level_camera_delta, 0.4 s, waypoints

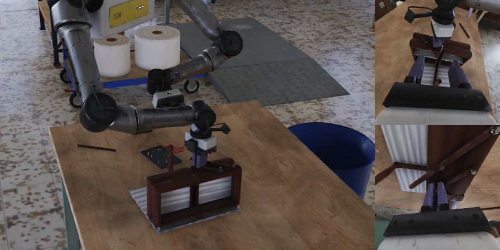R 63 994 1640, 0 100 0, 70 0 -71, 6. L -14 902 1789, 45 36 -82, -88 0 -48, 54. Base. Camera 1174, 1 46 89, 100 -2 0

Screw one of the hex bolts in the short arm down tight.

R500500500501435500515 L500501500 B500500500
